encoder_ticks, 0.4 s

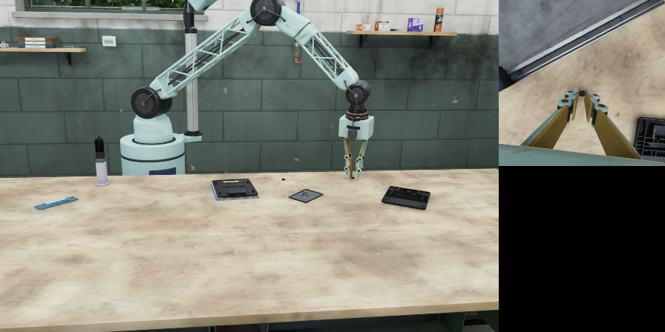R joints -44 50 85 8 44 97, 650 646 26, -5 9 -99, 85 53 0, 16. Torso joints 11. Base. Camera 1949 -577 580, -83 47 -29, 49 87 2
1547,2615,3018,2140,2549,3146,16,11,0,0,2048

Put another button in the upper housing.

1550,2586,3044,2132,2552,3128,12,11,0,0,2048
